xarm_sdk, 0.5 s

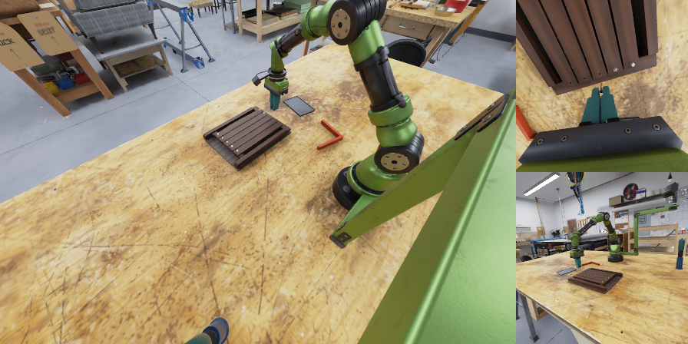R 472 -71 78, 0 0 -100, 99 -13 0, 6. Camera 32 450 536, 41 -40 -82, -69 -72 0
arm.set_servo_cartesian([471.6, -70.7, 77.5, -179.8, 0.3, 82.5])
arm.set_gripper_position(57)

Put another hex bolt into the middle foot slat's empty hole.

arm.set_servo_cartesian([490.6, 3.1, 60.7, -179.9, 0.1, 101.9])
arm.set_gripper_position(59)
